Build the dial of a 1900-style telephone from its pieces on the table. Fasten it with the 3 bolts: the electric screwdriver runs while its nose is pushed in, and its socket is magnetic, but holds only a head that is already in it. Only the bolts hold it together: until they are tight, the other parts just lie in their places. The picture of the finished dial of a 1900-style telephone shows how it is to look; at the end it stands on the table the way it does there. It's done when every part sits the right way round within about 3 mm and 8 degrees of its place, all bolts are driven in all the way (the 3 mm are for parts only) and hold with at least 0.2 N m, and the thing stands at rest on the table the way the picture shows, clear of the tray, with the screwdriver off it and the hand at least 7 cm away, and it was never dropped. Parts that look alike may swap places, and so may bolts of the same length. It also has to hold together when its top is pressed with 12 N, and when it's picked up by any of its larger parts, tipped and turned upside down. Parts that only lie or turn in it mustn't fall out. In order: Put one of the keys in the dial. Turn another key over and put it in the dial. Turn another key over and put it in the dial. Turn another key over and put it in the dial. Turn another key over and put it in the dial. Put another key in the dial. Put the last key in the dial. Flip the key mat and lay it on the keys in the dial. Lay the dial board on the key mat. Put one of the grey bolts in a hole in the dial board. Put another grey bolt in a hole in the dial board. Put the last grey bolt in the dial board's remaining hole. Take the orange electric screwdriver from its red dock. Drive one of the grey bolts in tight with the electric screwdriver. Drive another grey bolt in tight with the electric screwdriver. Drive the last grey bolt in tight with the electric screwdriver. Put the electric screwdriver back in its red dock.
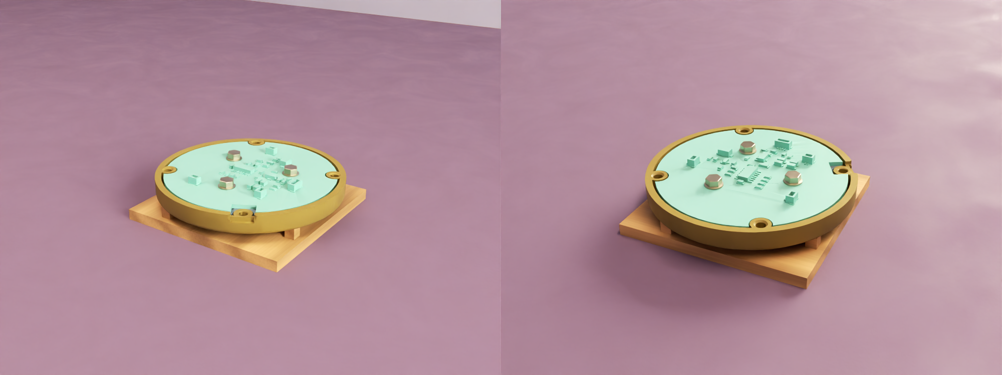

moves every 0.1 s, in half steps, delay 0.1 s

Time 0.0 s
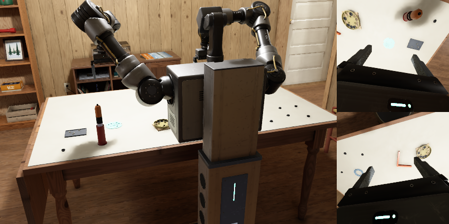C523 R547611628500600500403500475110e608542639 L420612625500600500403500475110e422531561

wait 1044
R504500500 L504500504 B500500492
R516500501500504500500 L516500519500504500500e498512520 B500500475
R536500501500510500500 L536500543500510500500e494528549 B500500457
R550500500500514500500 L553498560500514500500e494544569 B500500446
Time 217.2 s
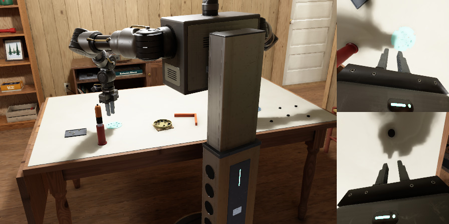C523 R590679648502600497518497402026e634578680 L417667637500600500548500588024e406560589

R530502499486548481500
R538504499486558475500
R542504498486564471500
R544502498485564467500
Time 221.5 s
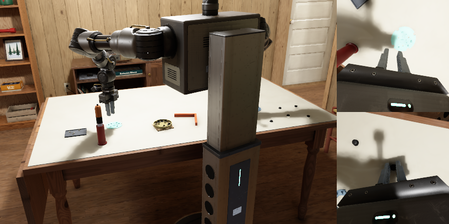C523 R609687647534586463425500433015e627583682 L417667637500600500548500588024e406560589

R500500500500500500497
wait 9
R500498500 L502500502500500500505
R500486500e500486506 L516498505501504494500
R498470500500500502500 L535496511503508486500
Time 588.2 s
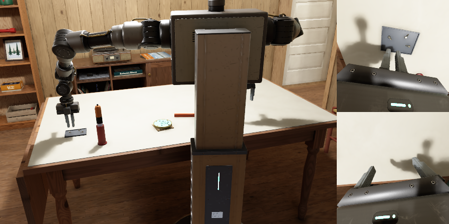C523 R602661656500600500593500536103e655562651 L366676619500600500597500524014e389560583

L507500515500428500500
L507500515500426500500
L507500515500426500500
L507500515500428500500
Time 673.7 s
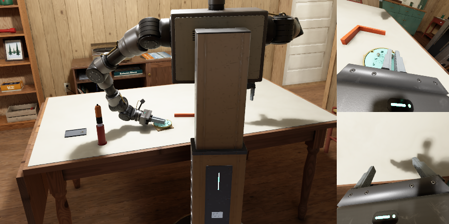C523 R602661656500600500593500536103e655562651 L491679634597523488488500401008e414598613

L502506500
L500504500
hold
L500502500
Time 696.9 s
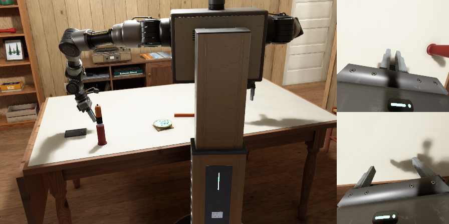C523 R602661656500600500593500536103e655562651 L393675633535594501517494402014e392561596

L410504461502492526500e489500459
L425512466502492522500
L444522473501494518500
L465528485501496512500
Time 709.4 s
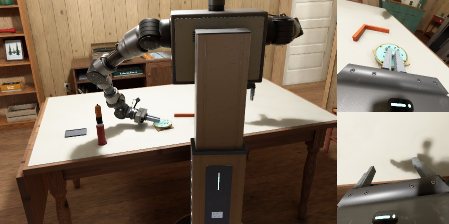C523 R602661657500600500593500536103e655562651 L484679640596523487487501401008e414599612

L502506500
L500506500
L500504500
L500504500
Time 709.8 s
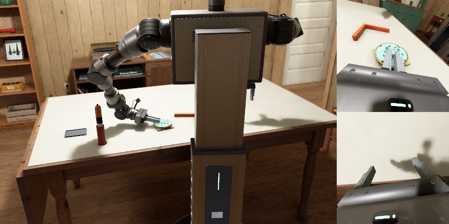C523 R602661656500600500593500536103e655562651 L484680640596523487487501401008e414600612

hold
hold
hold
hold
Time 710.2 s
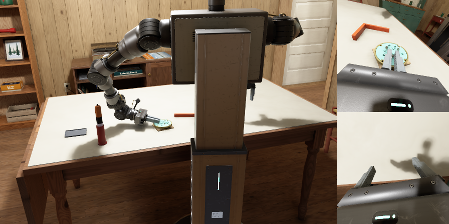C523 R602661656500600500593500536103e655562651 L484680639597523487487501401008e415600612

hold
L500502502500500500506
hold
hold
hold
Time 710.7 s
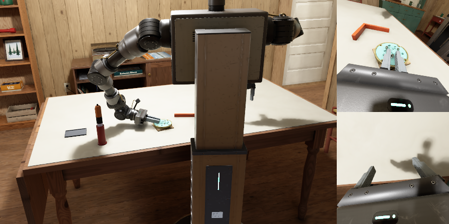C523 R602661656500600500593500536103e655562651 L484680640597523487486501401014e415600612

hold
hold
hold
hold
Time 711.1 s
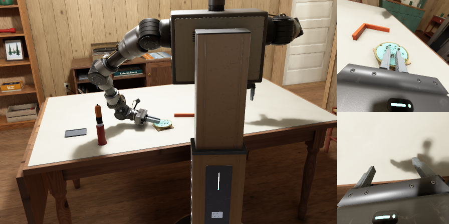C523 R602661656500600500593500536103e655562651 L484680640597523487486501401014e415601612

hold
hold
hold
hold
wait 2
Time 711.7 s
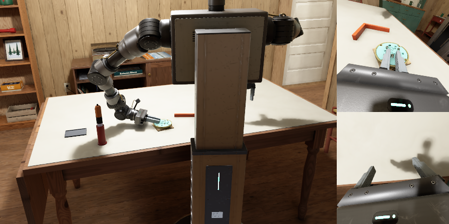C523 R602661656500600500593500536103e655562651 L484680640597523487486501401014e415601612

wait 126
R500492500 L500492500
R500478500 L500478500
R500460500 L494460500502500504500
R502440498 L486444501503500508500
R502424500 L474432502501500516500
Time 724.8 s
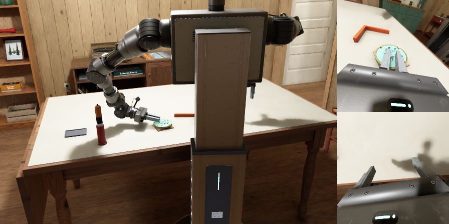C523 R602657657500600500593500536103e656559651 L484676640596524487486501401014e412597611

R500410498 L462422503502500524500
R498408500e502418498 L452416504504500530500
R500414498e496408496 L446416504505500532500e450392472
R500426498 L444414505503500534500
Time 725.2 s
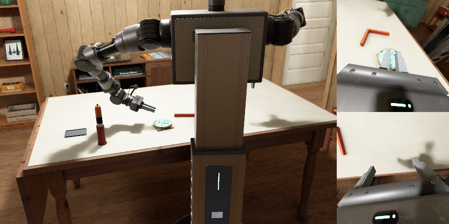C523 R602640657499600500593500536103e657547651 L477662641592538488487501401014e401580608

R498438498 L444412507503500534500
R500454500 L446414506503502532500
R502466500 L448414506505502532500
R502478502 L452418508504502530500
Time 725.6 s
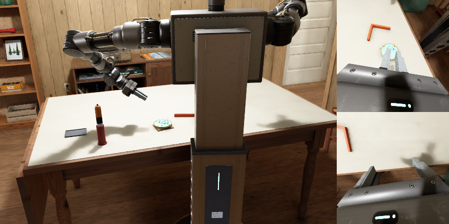C523 R602628656500600500593500536103e657535649 L466645642581558490487501401014e393562600

R500490500 L454426508502500528500
L460438507502500524500
R500500500 L466448507502500520500
L474460506501502514500
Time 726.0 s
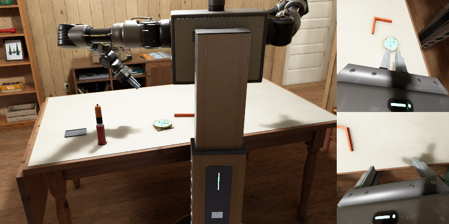C523 R602625656500600500593500536103e658533649 L456629643567574492487502401014e390552592

L480470504499502512500
L488482503
L496490502500500504500
hold
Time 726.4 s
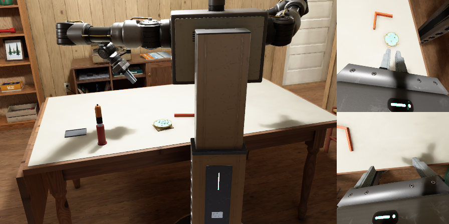C523 R602625656500600500593500536103e658533649 L453624644562578492486501401014e390551592

L500500500500500500500
hold
hold
B499500501
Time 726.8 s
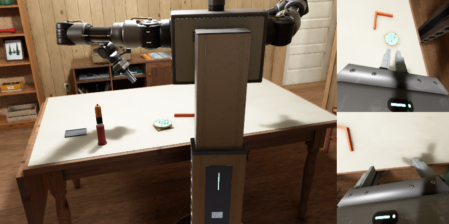C523 R602625656500600500593500536103e658533649 L453623644562578492486501401014e390551592

R494500502500498500500 L496500494 B494500509
R483500507500496500500 L484500481500496500500 B486500525
R461498513500490500500 L467498461500490500500 B476499543
R441494513502486500500 L453498444502486500500 B468498557
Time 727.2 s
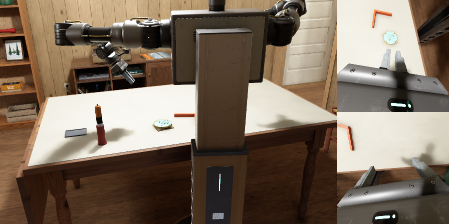C523 R598625657500600499592501540103e653533650 L449624638562578494490500401014e389551583

R437492509502486500500e440492521 L453498438502486500500 B462498565
R450496504502488500500 L468498449502488500500 B460498567
R478500502 L488498473 B462498562
R502504504 L506498500 B467498555
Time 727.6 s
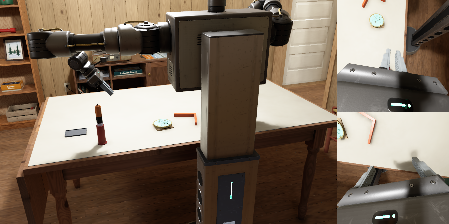C523 R567624650500600500577500563103e624532655 L429623591561578512517501402014e387551523

R523504506498504500500 L514498523498504500500 B475499542
R539502507498508500500 L520500543498508500500 B484499526
R553502506500512500500 L521502562498512500500
R558504503500514500500 L526502568498514500500
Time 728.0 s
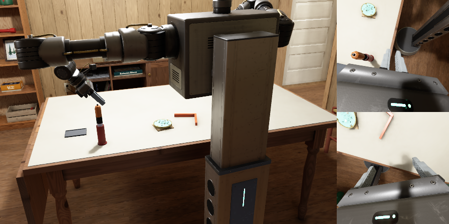C523 R557624640500600500569500572103e612532653 L427623566559578519529501404014e392551493

R552504502500512500500 L523500558500512500500
R532502501498508500500 L517500533500508500500
R514498495500504500500 L507498509
hold
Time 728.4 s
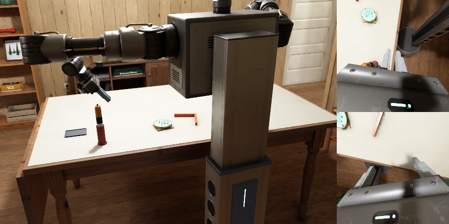C523 R567625641500600499575501566103e621532652 L431623577560578514521501402014e390551506

R500498496
hold
hold
hold
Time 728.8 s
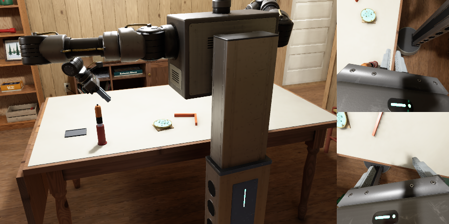C523 R567625640500600500575500566103e622532652 L431623577561578514521501402014e390551506

hold
hold
hold
hold
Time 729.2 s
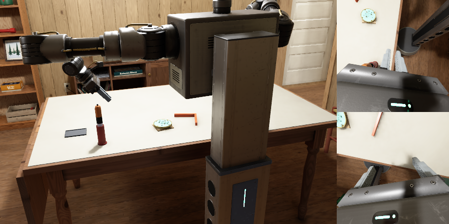C523 R568625640500600500575500566103e622532652 L431623577561578514521501402014e390551507

hold
hold
hold
hold
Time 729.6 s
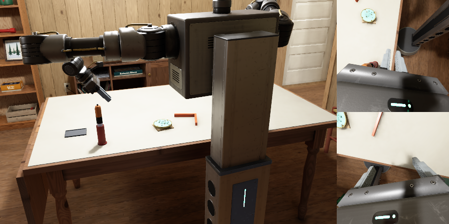C523 R568625640500600500575500566103e622532652 L431623577561578514521501402014e390551507

hold
hold
hold
hold
hold
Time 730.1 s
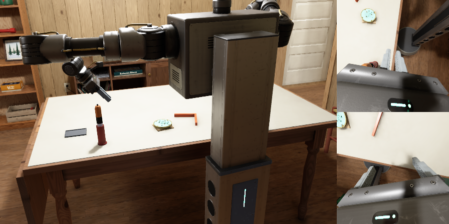C523 R567625640500600500575500566103e622532652 L431623577561578514521501402014e390551507

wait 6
L500500500500500500534
L494502504494494504500
L487504511489490511500
L480508520483482517500
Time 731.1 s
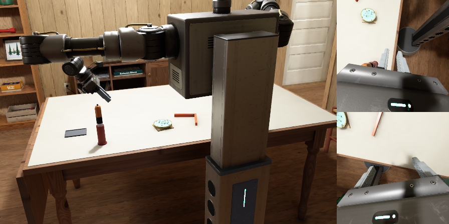C523 R567625640500600500575500566103e622532652 L431623577560579514522500403030e390551507

L472510524480476524500
L464514529474466530500
L459514534473462534500
L457514536473458538500
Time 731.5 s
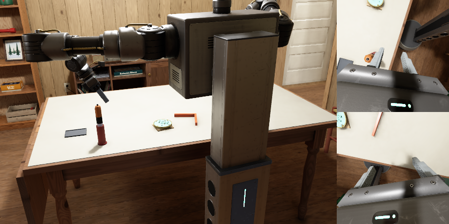C523 R567625640500600500575500566103e622532652 L425625582545589511538491408048e390550514

L457512536477458538500e504480574
L461510533481460536500e508468570
L466510529487464533500e511462565
L470508523490470529500e513468555
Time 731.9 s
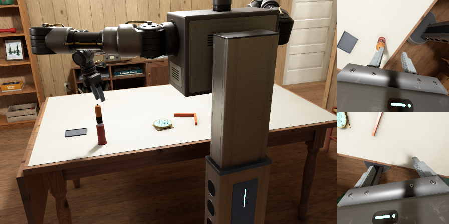C523 R567624640500600500575500566103e622532652 L417628589520598504565490424048e391545528

L475502518494476523500
L481504514495482516500e509480537
L487504509497488512500
hold
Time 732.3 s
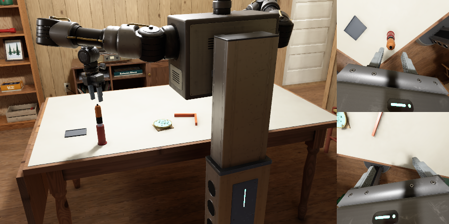C523 R568625640500600500575500566103e622532652 L412629592503600501578498438048e393541537

L498502500498498502500
hold
hold
hold
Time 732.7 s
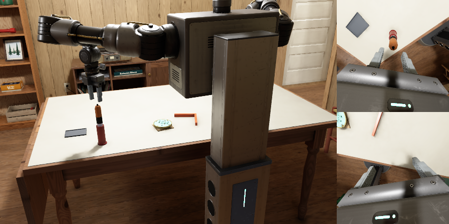C523 R567625640500600500575500566103e622532652 L411630593500600500580500440048e393540539

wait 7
L500504502
L502514504500504502500
L504522504
L504528502
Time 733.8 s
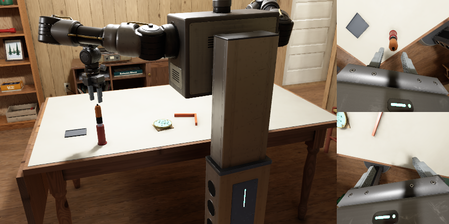C523 R567625640500600500575500566103e622532652 L411631594500600500579500439048e393540540

L500534500
L500546498
L500556498
L500560500
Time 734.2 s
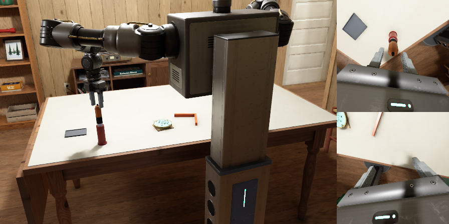C523 R567625640500600500575500566103e622532652 L412639594500600500579500438048e394544542

L500556500
L502548500
L500538500
L500526500
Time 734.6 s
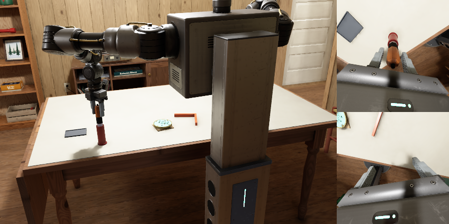C523 R567625640500600500575500566103e622532652 L412650594500600500579500438048e394550544

L500516500
hold
hold
L500500500500502500460
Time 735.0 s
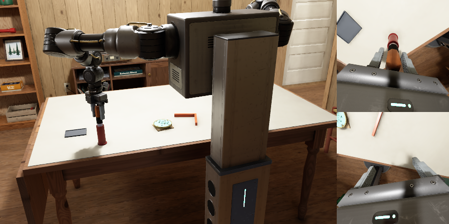C523 R567625640500600500575500566103e622532652 L411653594500600500579500439048e394552545

L500500500500502500460
L500500500500500500460
L500500500500500500461
L500500500
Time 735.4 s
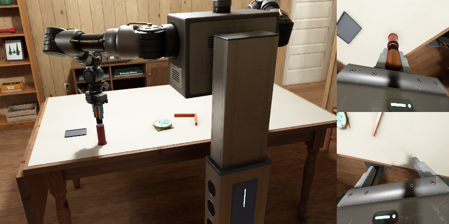C523 R567625640500600500575500566103e622532652 L412653594500600500578500438029e394552545

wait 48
R498502500500500500494 L500496500
R486510499498494504500 L500484500
R472520498495486510500 L500466500
R454532498494478519494 L500442500
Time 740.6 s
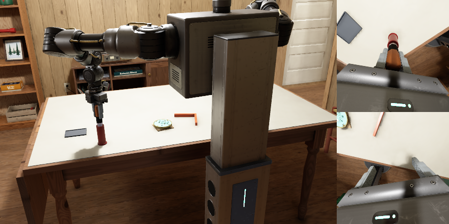C523 R566626640498600499574502568097e622533652 L411651594500600500578500438029e394551545

R438540497492472527494 L500422500e497456484
R421550497491464535500 L502402502
R411556497491460539500e502572504 L504396504
R406560500494458543500 L521404514e506438503
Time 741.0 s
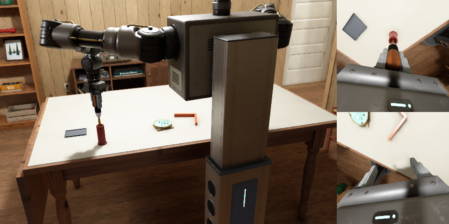C523 R552635639481598491556519581091e622543653 L411636594499600500578501438029e394544542

R404562498498458544500 L540430525e514444527
R404564498500458548500 L564464541
R404560498502460548500 L583494553500500500500
R404560500504462550500 L593512560
